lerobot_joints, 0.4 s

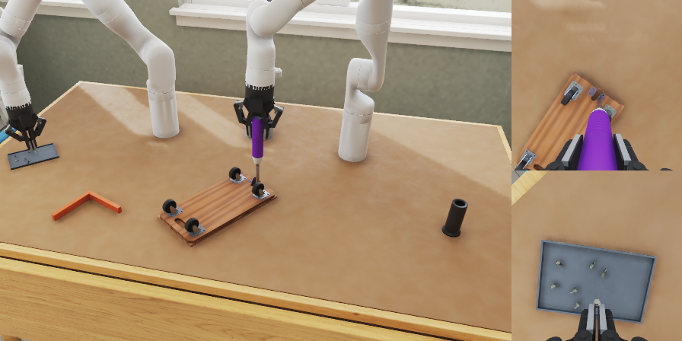R joints -47 37 9 107 -9 38 -67, 322 -681 63, 0 1 -100, -78 63 1, 2. L joints 6 22 -51 109 20 57 115, 323 63 207, 1 -3 -100, 0 100 -3, 36. Camera 1430 303 868, -80 -18 -57, -22 98 0
{"right_j1.pos": -47.3, "right_j2.pos": 36.7, "right_j3.pos": 9.1, "right_j4.pos": 106.6, "right_j5.pos": -9.4, "right_j6.pos": 37.8, "right_j7.pos": -67.1, "right_grip.pos": 2, "left_j1.pos": 6.3, "left_j2.pos": 22.1, "left_j3.pos": -50.7, "left_j4.pos": 108.6, "left_j5.pos": 19.7, "left_j6.pos": 56.8, "left_j7.pos": 114.7, "left_grip.pos": 42}

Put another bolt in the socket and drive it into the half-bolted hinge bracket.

{"right_j1.pos": -47.0, "right_j2.pos": 32.4, "right_j3.pos": 3.7, "right_j4.pos": 107.5, "right_j5.pos": -5.4, "right_j6.pos": 44.9, "right_j7.pos": -55.7, "right_grip.pos": 0, "left_j1.pos": 6.2, "left_j2.pos": 22.0, "left_j3.pos": -50.7, "left_j4.pos": 108.9, "left_j5.pos": 19.8, "left_j6.pos": 56.3, "left_j7.pos": 114.7, "left_grip.pos": 31}
